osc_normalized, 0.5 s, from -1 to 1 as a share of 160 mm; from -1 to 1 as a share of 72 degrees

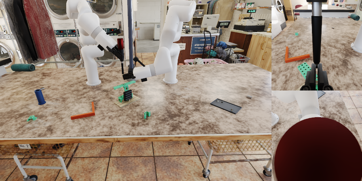R 373 -53 319, 10 70 -70, 99 -14 1, 30. L 376 -14 177, -2 -97 -23, -100 2 0, 3. Camera 1271 55 525, -89 -2 -45, 0 100 -3

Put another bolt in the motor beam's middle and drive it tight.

[0.000, 0.000, 0.000, 0.000, 0.000, 0.000, 1.00, 0.004, 0.000, 0.014, 0.000, 0.000, 0.000, 1.00]
